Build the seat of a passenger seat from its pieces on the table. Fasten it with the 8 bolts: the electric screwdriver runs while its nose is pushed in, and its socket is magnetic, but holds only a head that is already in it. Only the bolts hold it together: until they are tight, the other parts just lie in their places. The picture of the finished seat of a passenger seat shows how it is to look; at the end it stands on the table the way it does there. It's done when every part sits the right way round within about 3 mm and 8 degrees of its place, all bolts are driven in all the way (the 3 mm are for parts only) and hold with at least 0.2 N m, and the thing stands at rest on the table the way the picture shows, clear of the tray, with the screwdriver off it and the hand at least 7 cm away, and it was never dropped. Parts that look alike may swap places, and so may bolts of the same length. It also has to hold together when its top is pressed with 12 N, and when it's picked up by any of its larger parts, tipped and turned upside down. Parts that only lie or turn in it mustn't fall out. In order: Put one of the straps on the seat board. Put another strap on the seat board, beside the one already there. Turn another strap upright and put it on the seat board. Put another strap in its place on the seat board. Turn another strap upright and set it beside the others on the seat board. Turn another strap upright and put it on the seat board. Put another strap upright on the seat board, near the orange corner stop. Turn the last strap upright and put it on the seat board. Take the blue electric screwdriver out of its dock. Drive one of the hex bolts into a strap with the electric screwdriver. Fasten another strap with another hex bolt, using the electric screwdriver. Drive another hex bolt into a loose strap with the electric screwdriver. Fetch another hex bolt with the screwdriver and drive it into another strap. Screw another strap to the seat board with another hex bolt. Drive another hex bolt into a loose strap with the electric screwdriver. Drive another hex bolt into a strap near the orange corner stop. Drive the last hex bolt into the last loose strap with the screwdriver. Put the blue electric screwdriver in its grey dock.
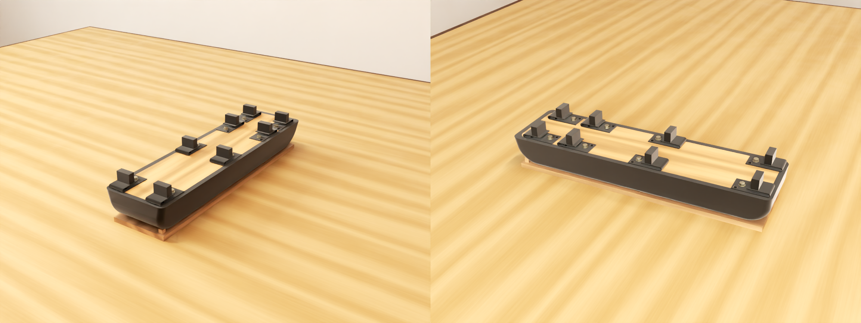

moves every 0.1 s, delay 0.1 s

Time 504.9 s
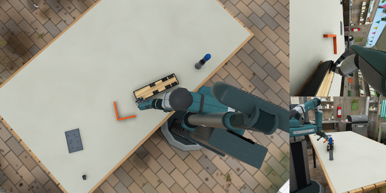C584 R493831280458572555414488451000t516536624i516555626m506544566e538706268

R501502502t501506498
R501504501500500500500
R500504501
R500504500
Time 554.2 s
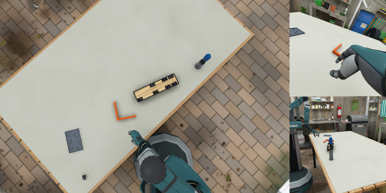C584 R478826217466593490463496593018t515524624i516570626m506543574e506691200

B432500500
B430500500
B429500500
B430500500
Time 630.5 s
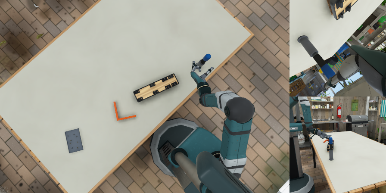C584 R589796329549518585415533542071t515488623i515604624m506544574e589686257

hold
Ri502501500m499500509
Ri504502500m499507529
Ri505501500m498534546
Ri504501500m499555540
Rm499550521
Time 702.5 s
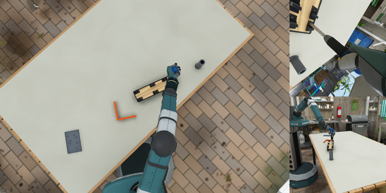C584 R557793328578530555437532571000t536562603i520535571m505536570e519698226

R497502497
R499503498
R500505500
R501505500500500500500
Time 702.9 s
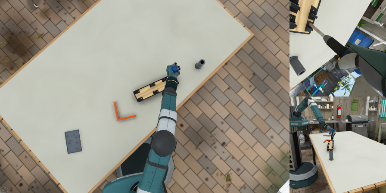C584 R556794328577531555437532571000t536562603i519535571m505535570e519698226

R501505500
R501505500
R501506500
hold
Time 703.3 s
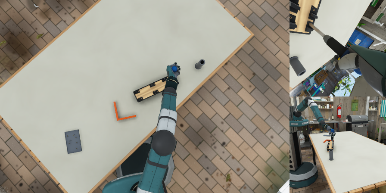C584 R557795329577531555437532571000t536562603i519535571m505535570e519699226

R501506499
R501507499i502510486
R501507499
hold
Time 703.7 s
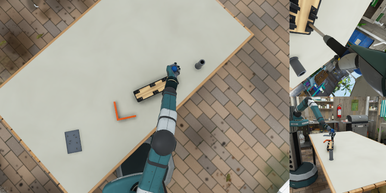C584 R556795329577531555437532570000t536562603i519535571m505535570e519699226

hold
R502507499
hold
Rm502509483
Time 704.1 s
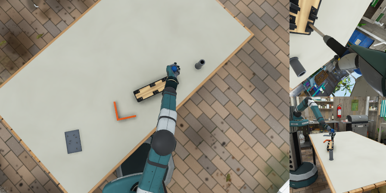C584 R556795329577531555437532570000t536562603i519535571m505535570e519699226

R502506499
hold
hold
hold
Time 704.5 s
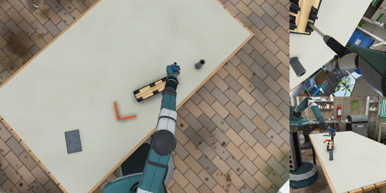C584 R556795329577531555437532570000t536562603i519535571m506535570e519699226

R501506499
hold
hold
Rm501509483
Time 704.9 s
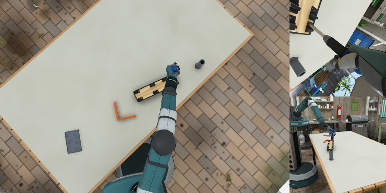C584 R556795329577531555437532570000t536562603i519535571m506535570e519699226

hold
hold
hold
hold
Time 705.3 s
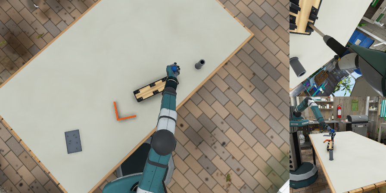C584 R556795329577531555437533570000t536562603i519535571m506535570e519699226

hold
hold
hold
hold
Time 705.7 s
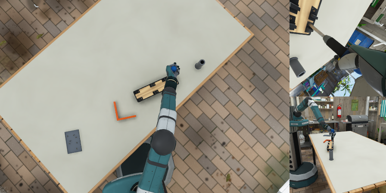C584 R556795329577531556437533570000t536562603i519535571m505535570e519699227

hold
hold
hold
hold
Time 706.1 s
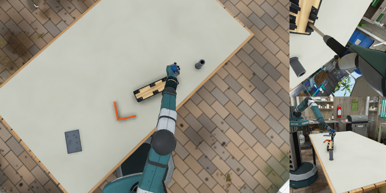C584 R556795329577531555437532570000t536562603i519535571m505535570e519699226

hold
hold
hold
hold
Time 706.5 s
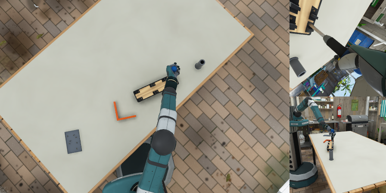C584 R556795329577531555437532570000t536562603i519535571m505535570e519699226

hold
hold
hold
R501504498
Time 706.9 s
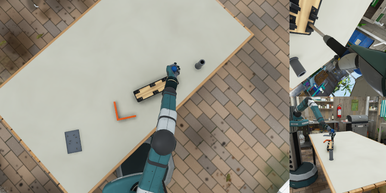C584 R556795329577531555437532570000t536562603i519535571m505535570e519699226

R501503498
R500501498
R499499497501500499500
R497498496502499498500
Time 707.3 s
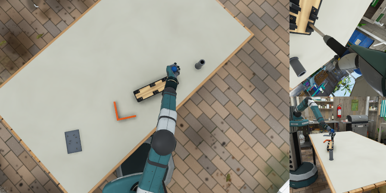C584 R556795329577531555437532570000t536562603i520535571m505535570e519699226

R494497496502498496500
R489497496502496494500
R484498495503494491500
R482498494504493490500
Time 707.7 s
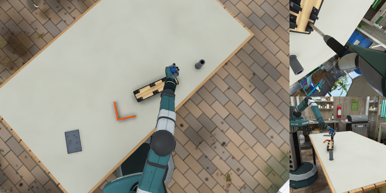C584 R554793327577525559436534569000t536562603i520535571m506535570e518697226

R482498494504494490500
R482499494503494489500
R481500494503493489500
R481500494503494489500
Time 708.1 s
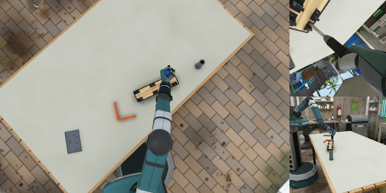C584 R546792325574509567436540565000t536562603i520535571m506535570e515697226

R483500495502494490500
R487498496502496492500m501509482
R492495497501498495500
R499489500500500500500
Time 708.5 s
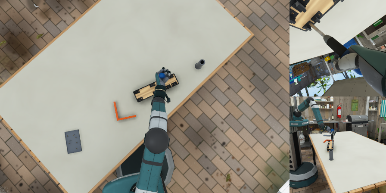C584 R539791324568495573438547562000t536562603i520535571m506535570e512699228

R504484501499501504500
R506486501498502505500
R505490502
R503495501499501502500
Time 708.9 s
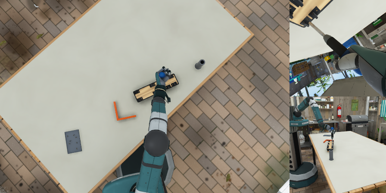C584 R540787324569496572437546562000t536562603i520535571m506536570e512695226

hold
R500499500
hold
hold
hold
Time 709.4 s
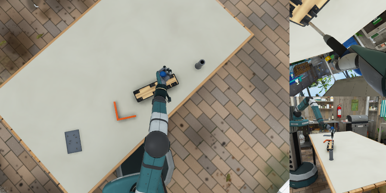C584 R540785324570498572437546563000t536562603i520535571m505536570e513694225

Rm500509482
hold
hold
hold
hold
Ri501510485
hold
hold
hold
hold
hold
hold
hold
Rm501509482
hold
Ri502510485
hold
hold
hold
hold
hold
hold
hold
hold
hold
hold
hold
Ri501510485
hold
hold
hold
hold
hold
hold
hold
hold
hold
hold
hold
hold
hold
hold
hold
Rm500509482
hold
hold
hold
hold
hold
Rm501509482
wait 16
R498498499
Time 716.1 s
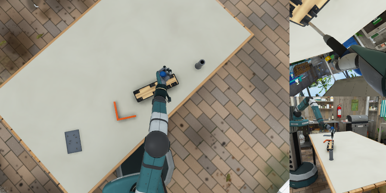C584 R540785324570498572437546563000t536562603i519535571m505536570e513694225

R495494497500499500500
R489489494499498501500
R480483489499497501500
R471481484499496502500
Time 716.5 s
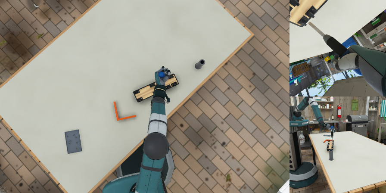C584 R537782322568498573436546561000t536562603i519535571m505536570e511692224

R463484480499495503500i502510486
R458490477499494503500
R454498475499493503500
R452503474498492503500
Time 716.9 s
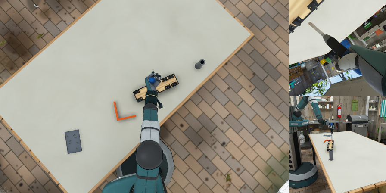C584 R520777313562501578429544556000t536562603i520535571m505535570e505682217

R452505474498492502500
R452506475499491502500
R452504476499491503500
R452503476498491503500
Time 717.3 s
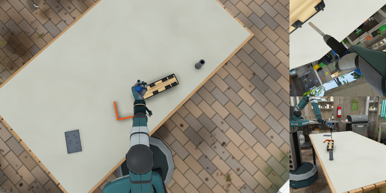C584 R500780303552505585422542546000t536562603i520535571m505535570e497679214

R452502474498490503500
R451502473498490502500
R451503473497490502500
R451504474497489503500
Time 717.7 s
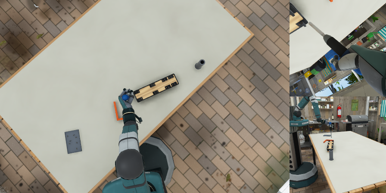C584 R480781292540508591415541533000t536562603i520535571m505535570e489676211

R451504474498489503500
R451505474498489502500
R450505473497489502500
R450504473497488502500
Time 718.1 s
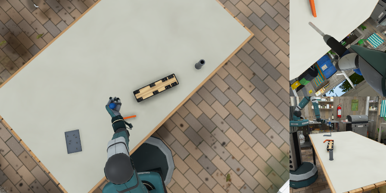C584 R460783281525512596410539519000t536562603i520535571m505535570e480676207

R450504473497488502500
R451505473497488502500
R451506474497488502500i501510486
R450505474497488502500
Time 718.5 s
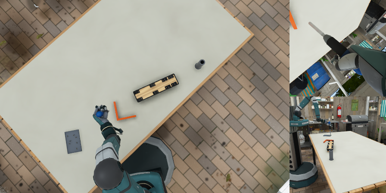C584 R439785270509516598407537503000t536562603i520535571m505535570e471676203

R450504473497488501500
R451503473497489501500
R450502473496489501500
R450502472496489501500
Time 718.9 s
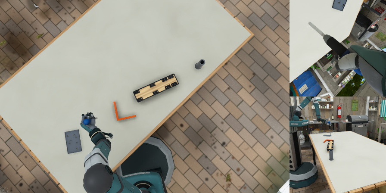C584 R419787260493519598407535487000t536562603i520535571m505535570e462677198

R451503471496489501500
R451504471496489501500
R451504471497490501500
R451506471497490501500
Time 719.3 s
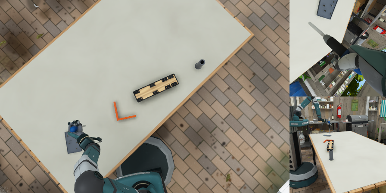C584 R398788249479523595410533472000t536562603i520535571m505535570e454678192

R453511473496491500500
R457516476496492500500
R465520480497494500500
R474521483498495500500
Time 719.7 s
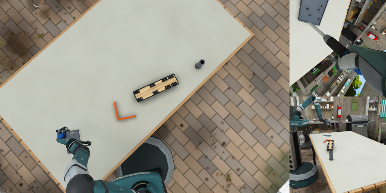C584 R380794239468526591414531460000t536562603i520535571m505535570e445683188

R482517488498496500500
R488510492
R494504495
hold
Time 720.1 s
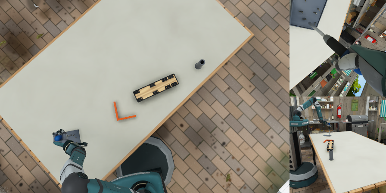C584 R373800236464527589415531457000t536562603i520535571m505535570e439689188

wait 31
Ri502510485
hold
hold
hold
hold
hold
hold
R503500499
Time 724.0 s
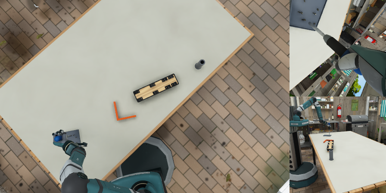C584 R373800235464528589415531456000t536562603i520535571m505535570e439689188

R505501499
R506504500499501500500
R506507500i501510486
R505506500
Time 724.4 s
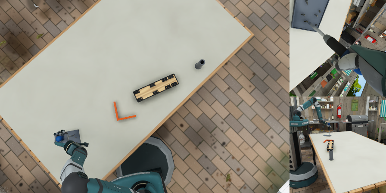C584 R375802235465528589415531457000t536562603i520535571m505535570e439690188

R503504500
R502502501
R503501503499501499500
R505502507
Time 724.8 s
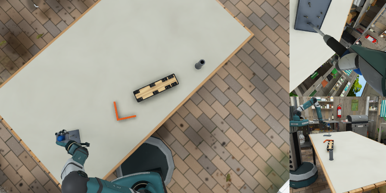C584 R376803235465528590415531458000t536562603i520535571m505535570e438691189

R508502510500502500500
R510501512501503500500
R509501513501503500500
R507501512
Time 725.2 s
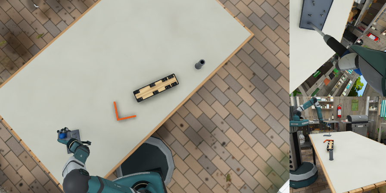C584 R379803239469529591413530460000t536562603i520535571m505535570e439691191

R504502509
R501501507501501500500
R499500505
R499499504
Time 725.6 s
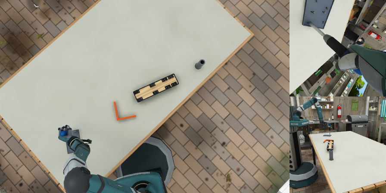C584 R380803242471529591412530462000t536562603i520535571m505535570e440691192

R500499502
R500496501501499499500
R500493499501499498500
R496492496501497495500
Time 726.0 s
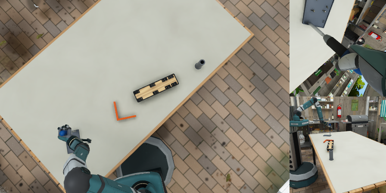C584 R380802243471529591413532462000t536562603i520535571m505535570e441691192

R491494492501495491500
R487497488501493488500
R485499486501491485500
R483499485500490484500
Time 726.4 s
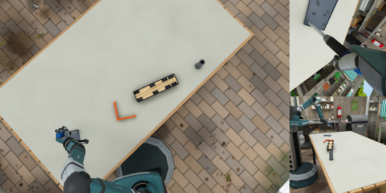C584 R376801239467531589422544456000t536562603i520535571m505535570e442687189

R483500483500490484500
R483502483500489484500
R483505483500489484500
R484508484500488485500
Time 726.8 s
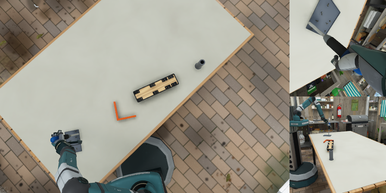C584 R368802233461538584443562446000t536562603i520535571m505535570e441685185

R484510484501488485500
R483511484500488485500
R482513484500488485500
R482513484500488485500
